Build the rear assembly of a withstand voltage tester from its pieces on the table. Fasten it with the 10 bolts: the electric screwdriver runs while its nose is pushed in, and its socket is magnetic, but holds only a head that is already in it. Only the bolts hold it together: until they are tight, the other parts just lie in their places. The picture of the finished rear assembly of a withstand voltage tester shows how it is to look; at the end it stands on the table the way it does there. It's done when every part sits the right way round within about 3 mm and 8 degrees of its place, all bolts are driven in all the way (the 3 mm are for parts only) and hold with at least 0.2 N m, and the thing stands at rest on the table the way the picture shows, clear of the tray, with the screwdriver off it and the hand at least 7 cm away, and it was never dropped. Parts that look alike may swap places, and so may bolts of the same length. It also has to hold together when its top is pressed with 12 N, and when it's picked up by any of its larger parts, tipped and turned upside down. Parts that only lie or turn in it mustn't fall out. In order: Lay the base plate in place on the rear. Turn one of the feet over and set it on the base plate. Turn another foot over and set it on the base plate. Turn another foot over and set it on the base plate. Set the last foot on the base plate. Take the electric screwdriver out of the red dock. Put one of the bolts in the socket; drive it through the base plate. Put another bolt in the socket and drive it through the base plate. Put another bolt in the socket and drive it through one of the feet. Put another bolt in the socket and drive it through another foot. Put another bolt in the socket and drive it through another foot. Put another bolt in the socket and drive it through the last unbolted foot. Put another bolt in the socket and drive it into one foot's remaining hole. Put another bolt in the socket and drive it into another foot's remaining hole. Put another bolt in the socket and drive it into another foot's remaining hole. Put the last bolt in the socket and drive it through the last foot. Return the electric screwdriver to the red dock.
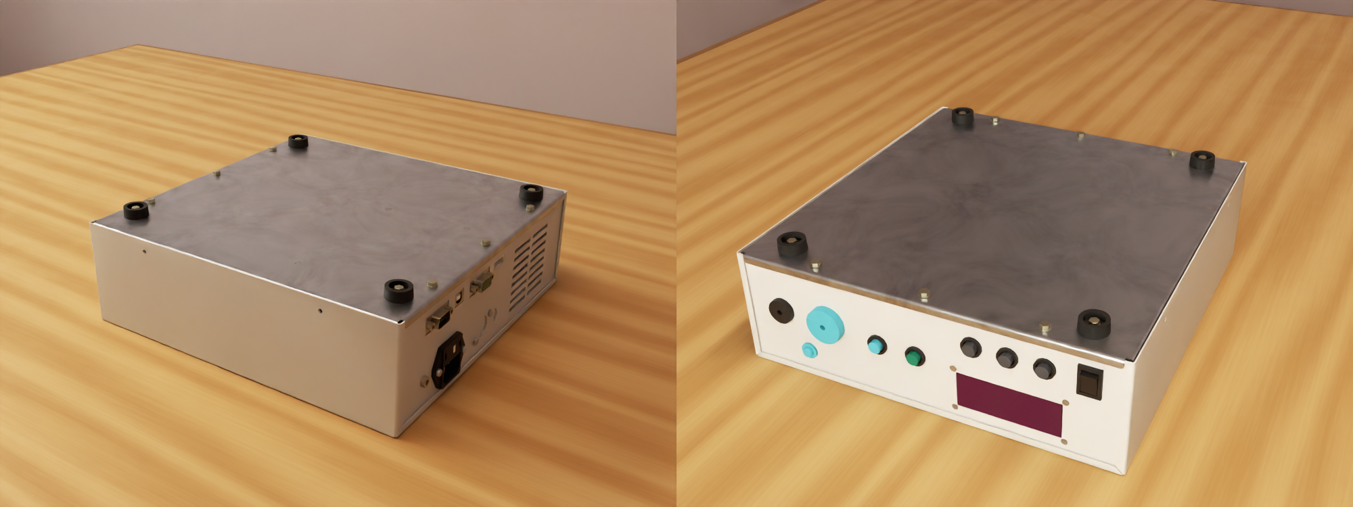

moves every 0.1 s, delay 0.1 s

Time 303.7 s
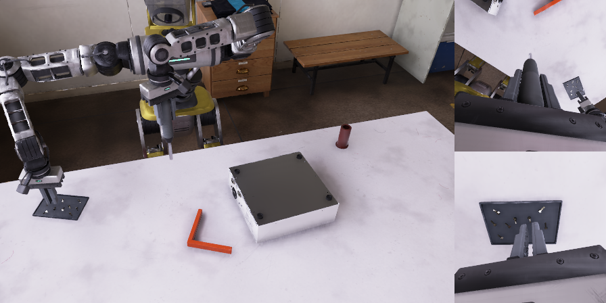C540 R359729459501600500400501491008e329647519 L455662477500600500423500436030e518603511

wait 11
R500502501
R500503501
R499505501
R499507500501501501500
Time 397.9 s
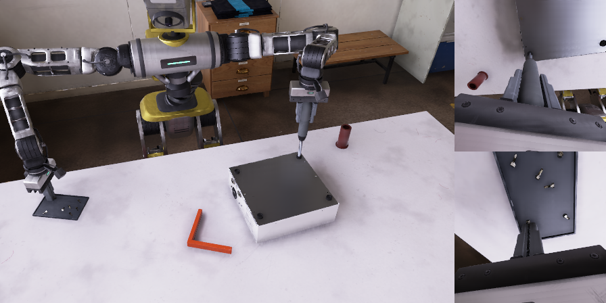C540 R353735469500600501489501401002e328642524 L558678501501600500400501504030e581640567

L500503500
L501504501
L501505501
hold
L500505500
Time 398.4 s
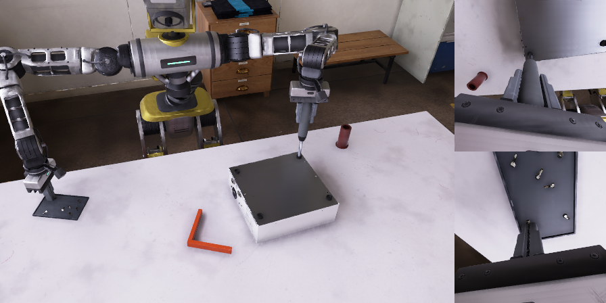C540 R353735469500600501489501401002e328642524 L559679501500600499400500504030e581640567

hold
L500505500
L501505500
L501505500
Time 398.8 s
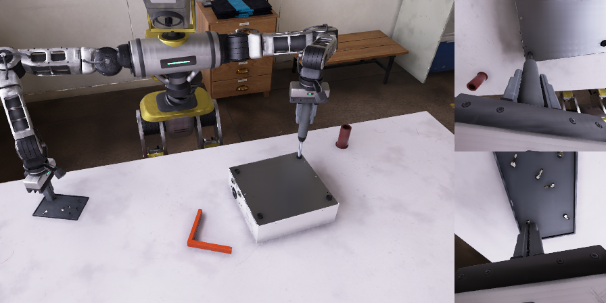C540 R353735469500600501489501401002e328642524 L559679501500600499400500504030e581641567

L500506500
hold
hold
L501505500
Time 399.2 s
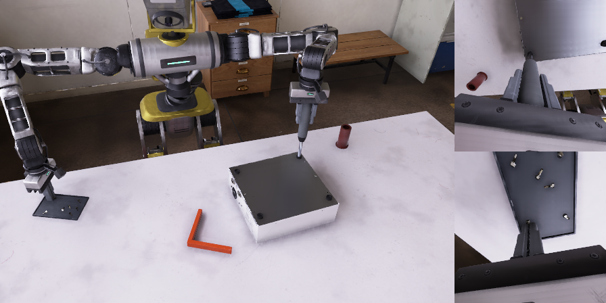C540 R353735469500600501489501401002e328642524 L558679501500600499400500504030e581641567

hold
hold
L500506500
hold
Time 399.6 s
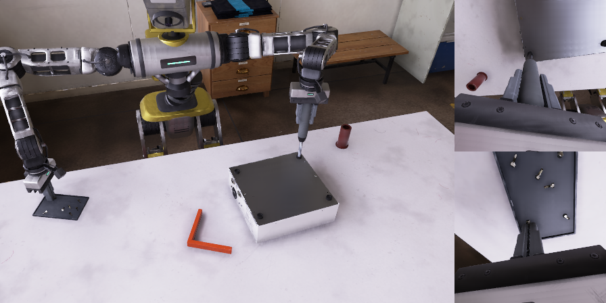C540 R353735469500600501489501401002e328642524 L559679501500600499400500504030e581641568

hold
hold
L501506500
hold
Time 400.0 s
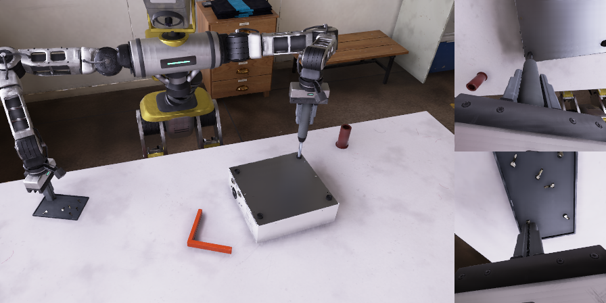C540 R353735469500600501489501401002e328642524 L558679501500600499400500504030e581641568

L500506500
L500506500
hold
hold
